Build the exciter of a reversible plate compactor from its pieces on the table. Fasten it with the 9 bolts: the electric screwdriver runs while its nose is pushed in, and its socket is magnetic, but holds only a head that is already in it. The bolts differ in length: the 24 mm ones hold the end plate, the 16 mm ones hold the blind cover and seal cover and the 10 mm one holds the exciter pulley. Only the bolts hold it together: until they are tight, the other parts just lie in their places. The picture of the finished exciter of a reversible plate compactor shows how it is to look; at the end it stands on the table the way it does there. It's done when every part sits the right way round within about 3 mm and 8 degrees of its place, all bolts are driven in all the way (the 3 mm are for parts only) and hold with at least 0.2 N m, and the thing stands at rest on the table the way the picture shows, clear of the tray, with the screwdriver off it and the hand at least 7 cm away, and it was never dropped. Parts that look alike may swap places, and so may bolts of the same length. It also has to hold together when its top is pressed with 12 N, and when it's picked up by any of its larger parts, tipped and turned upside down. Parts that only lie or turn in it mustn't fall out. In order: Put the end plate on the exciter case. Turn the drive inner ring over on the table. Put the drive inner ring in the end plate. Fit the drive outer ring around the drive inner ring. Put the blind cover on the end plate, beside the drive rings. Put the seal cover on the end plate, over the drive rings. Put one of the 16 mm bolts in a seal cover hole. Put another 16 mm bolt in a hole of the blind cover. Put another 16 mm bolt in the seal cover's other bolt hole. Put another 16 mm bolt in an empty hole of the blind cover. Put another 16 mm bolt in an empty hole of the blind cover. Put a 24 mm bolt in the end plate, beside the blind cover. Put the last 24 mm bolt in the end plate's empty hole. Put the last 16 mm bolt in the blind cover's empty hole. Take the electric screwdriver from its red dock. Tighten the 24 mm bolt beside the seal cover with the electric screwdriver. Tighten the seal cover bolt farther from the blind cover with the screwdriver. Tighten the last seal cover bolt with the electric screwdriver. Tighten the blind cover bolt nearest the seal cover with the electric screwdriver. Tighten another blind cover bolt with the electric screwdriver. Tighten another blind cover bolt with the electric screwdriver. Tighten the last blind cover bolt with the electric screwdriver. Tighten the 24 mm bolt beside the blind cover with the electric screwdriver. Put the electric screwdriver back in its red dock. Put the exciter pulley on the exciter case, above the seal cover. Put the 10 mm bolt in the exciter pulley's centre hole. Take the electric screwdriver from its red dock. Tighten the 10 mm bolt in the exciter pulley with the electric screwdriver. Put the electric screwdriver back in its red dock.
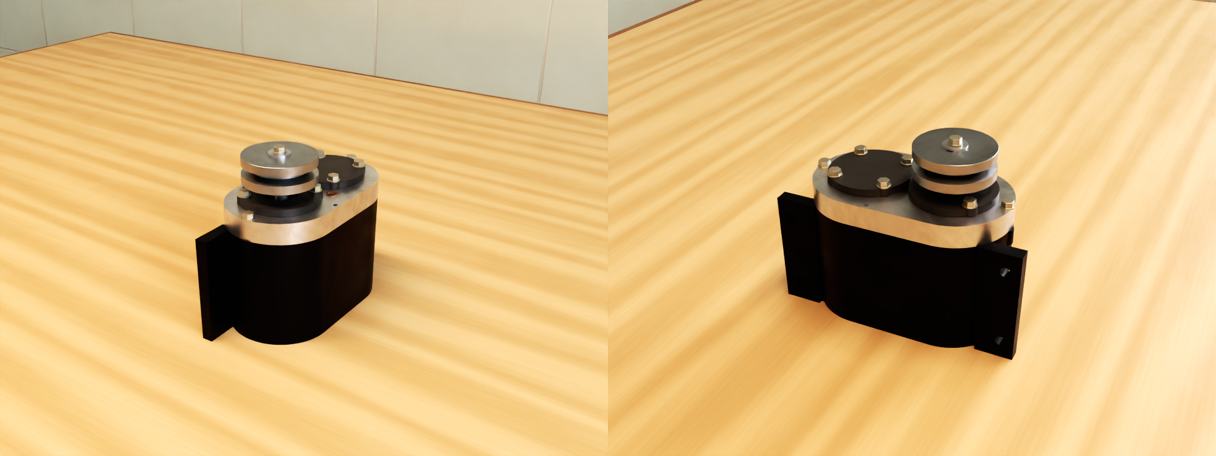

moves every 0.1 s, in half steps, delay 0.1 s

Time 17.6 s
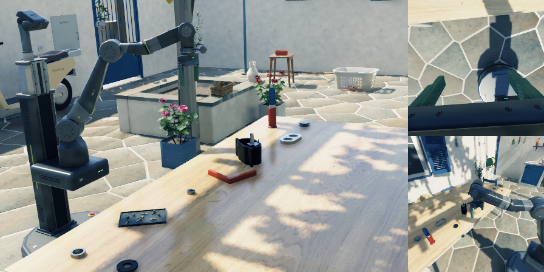C517 R477601796500600500448500414110e388561812

R498498499
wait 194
R496500501e496488501
Re496478499
Re496476499
Re496476499
R498498499e496472499
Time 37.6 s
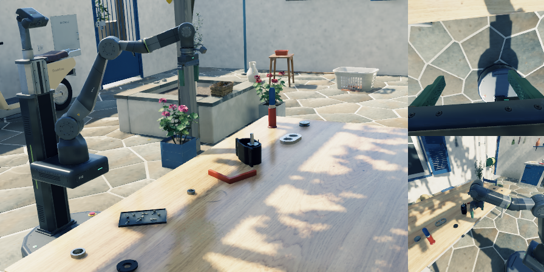C517 R477601796500600500448500414110e387556812

R498498499e496466499
Re496464499
Re496462499
Re498460501
Re498458501
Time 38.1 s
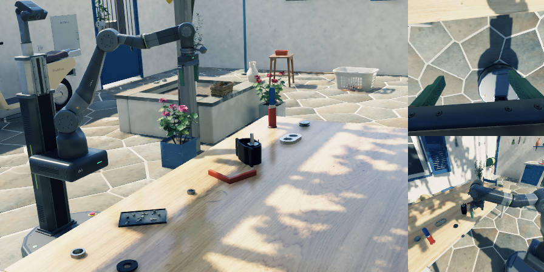C517 R477601796500600500448500414110e386546812

Re500458500
Re500458500
Re502456499
Re502456499
Re504456499
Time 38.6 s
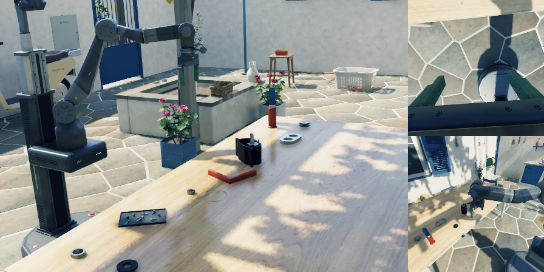C517 R477601796500600500448500414110e386535812

Re504458501
Re506458500
Re506460500
Re506462500
Re506464500
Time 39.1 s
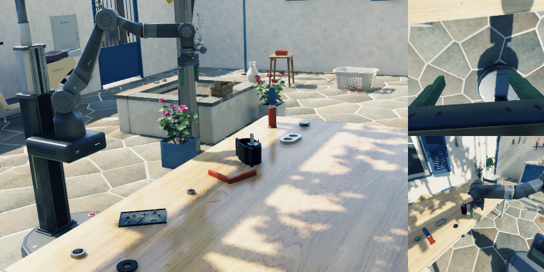C517 R477601796500600500449500414110e387526812

Re508468500
Re508470500
Re506474500
Re506476500
R498496499e506478500
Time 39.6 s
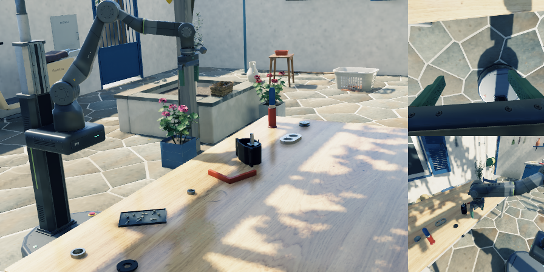C517 R477601796500600500449500414110e389517812

hold
Re504486499
hold
hold
hold
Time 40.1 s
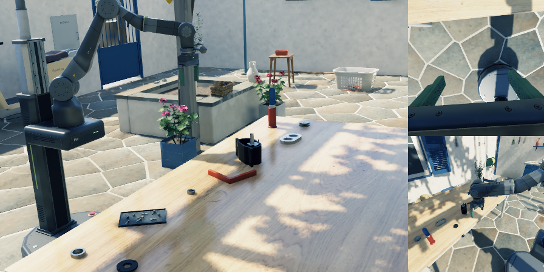C517 R477601796500600500449500414110e391513812

hold
hold
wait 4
B504500500
B512500500
R499498498 B522499500
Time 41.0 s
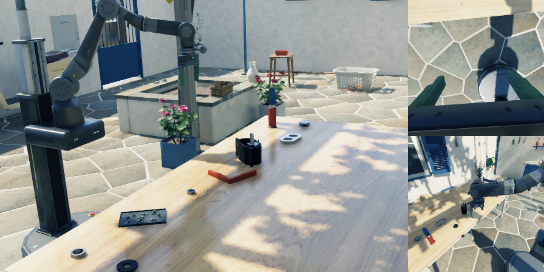C517 R478601796500600500449500414110e391513812

B532499500
B540499500
R499500498 B548499500
B554498500
B560498500
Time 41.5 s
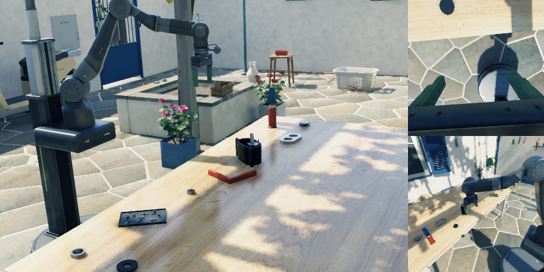C517 R495601784500600500449500414110e406513802

B564498500
B567498500
B569498500
B569498500
B568498500
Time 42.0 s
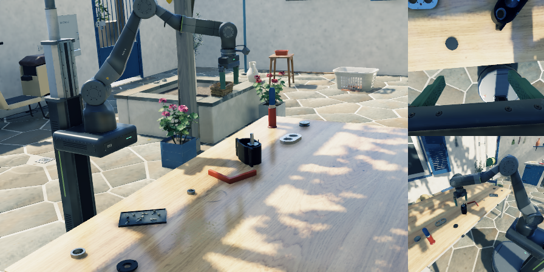C517 R525601764500600500449500414110e435513782

B566498500
B562498500
B557498500
B551499500
B544499500
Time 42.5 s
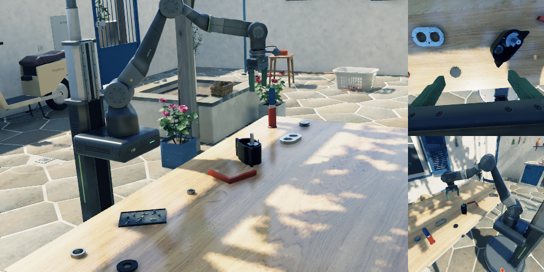C517 R553601745500600500449500414110e463513763

B536499500
B527499500
B517499500
B508500500
hold
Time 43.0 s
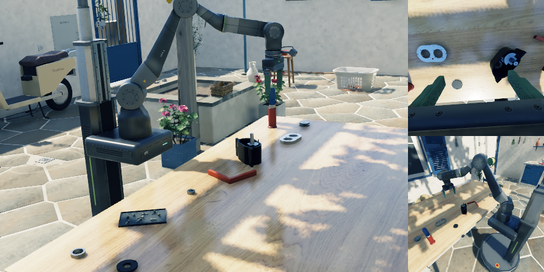C517 R565601736500600500449500414110e478512753

hold
hold
hold
hold
hold
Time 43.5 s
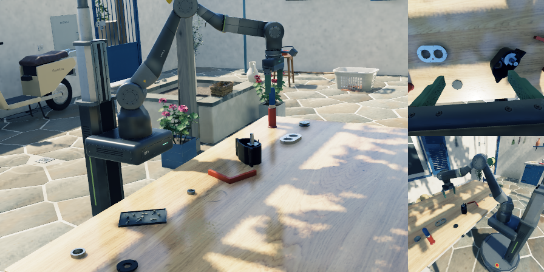C517 R565601736500600500449500414110e479513753

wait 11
R498490499
R498476499
R499464502500498500480
R502462506500492500500
R508474514500484500500
R511500526500476500500
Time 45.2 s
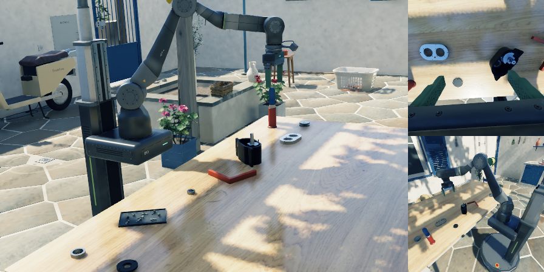C517 R566595737500600500451500413110e478512753

R519530538500464500500
R524554549500452500500
R528570555500446500500
R528574557502442499500
R528576557502440499500
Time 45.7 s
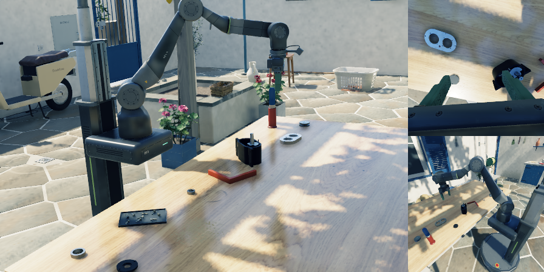C517 R572604748499600499486499401090e485517758

R529576554499442498500
R529576554499442498500
R529576559502440499500
R529576560502440499500
R530576562501442498500
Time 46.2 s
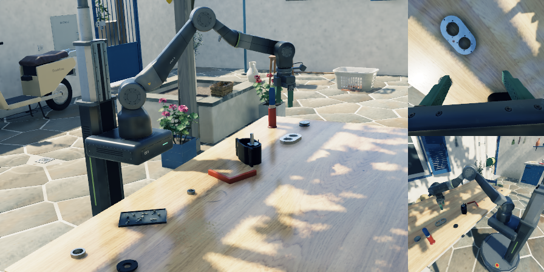C517 R581626763499600500541500409090e496529766

R529576559499444498500
R529574552500446500500
R524568541500458500500
R512562522502478499500
R502552508501492498500
